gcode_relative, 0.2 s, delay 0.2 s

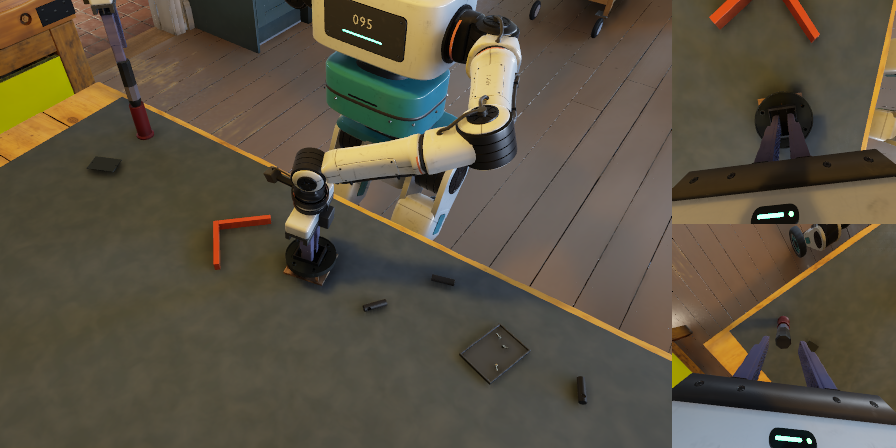R 369 -564 258, 0 0 -100, 63 77 0, 55. L 454 96 48, -8 -12 -99, -96 -26 11, 14. Base. Camera 1030 609 930, -55 -42 -72, -61 79 0

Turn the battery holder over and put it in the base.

T2 G91 G1 X-0.8 Y0.6 Z-0.9 A0.8 B-2.3 C0.4 S0.2
